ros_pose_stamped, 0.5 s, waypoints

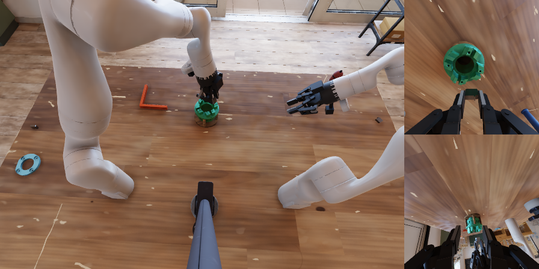R 373 -327 163, 1 71 -71, -97 19 17, 40. L 394 -14 172, -1 -24 -97, 82 -56 13, 24. Camera -97 3 806, 45 2 -89, 5 -100 0
right_pose: {position: {x: 0.3734, y: -0.3269, z: 0.1634}, orientation: {x: -0.562, y: 0.732, z: 0.300, w: 0.239}}
right_gripper: {position: 0.0400}
left_pose: {position: {x: 0.3942, y: -0.0136, z: 0.1719}, orientation: {x: 0.882, y: 0.455, z: -0.058, w: 0.104}}
left_gripper: {position: 0.0236}

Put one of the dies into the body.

right_pose: {position: {x: 0.3494, y: -0.4481, z: 0.1428}, orientation: {x: -0.511, y: 0.809, z: 0.245, w: 0.156}}
left_pose: {position: {x: 0.3876, y: 0.0395, z: 0.1549}, orientation: {x: 0.968, y: 0.250, z: -0.001, w: 0.006}}
left_gripper: {position: 0.0146}
